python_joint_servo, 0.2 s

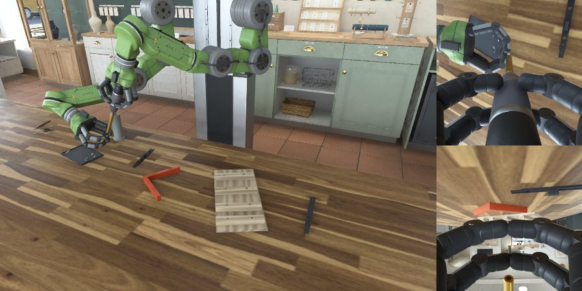R joints 32 -4 52 40 125 -158 -130, 456 -210 86, 0 88 -48, -100 -1 0, 0, tips 18 -7 129, 18 6 128, -18 7 129, -18 -7 129. L joints -30 -6 89 36 72 -131 7, 460 -133 248, -1 -45 -89, -17 88 -44, 12, tips 19 14 130, 18 -13 130, -18 -11 130, -18 14 131. Torso joints 682. Base. Camera 1195 603 589, -80 -39 -46, -43 90 -1
right.servo_j([0.552, -0.074, 0.908, 0.705, 2.186, -2.758, -2.264])
right.gripper.move(0.000)
right.move_thumb(0.018, -0.007, 0.129)
right.move_index(0.018, 0.006, 0.128)
right.move_middle(-0.018, 0.007, 0.129)
right.move_ring(-0.018, -0.007, 0.129)
left.servo_j([-0.519, -0.106, 1.554, 0.633, 1.254, -2.294, 0.115])
left.gripper.move(0.012)
left.move_thumb(0.019, 0.014, 0.130)
left.move_index(0.018, -0.013, 0.130)
left.move_middle(-0.018, -0.011, 0.130)
left.move_ring(-0.018, 0.014, 0.131)
torso.move(0.682)
base.move(0.000, 0.000, 0.000)

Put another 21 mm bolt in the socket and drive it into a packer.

right.servo_j([0.553, -0.077, 0.909, 0.707, 2.184, -2.756, -2.262])
right.gripper.move(0.001)
right.move_thumb(0.018, -0.006, 0.128)
right.move_index(0.018, 0.004, 0.127)
right.move_middle(-0.018, 0.004, 0.127)
right.move_ring(-0.018, -0.003, 0.127)
left.servo_j([-0.519, -0.106, 1.556, 0.632, 1.255, -2.297, 0.117])
left.gripper.move(0.000)
left.move_thumb(0.019, 0.009, 0.126)
left.move_index(0.018, -0.003, 0.124)
left.move_middle(-0.018, -0.002, 0.124)
left.move_ring(-0.018, 0.002, 0.124)
